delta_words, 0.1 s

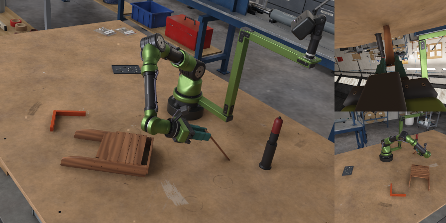R 229 805 1231, 91 28 31, -33 0 95, 26. Camera 1696, 6 51 86, 99 -11 0

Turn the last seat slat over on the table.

R left 15 down 11 near 6 tipnear 3 tipleft 9 close 7
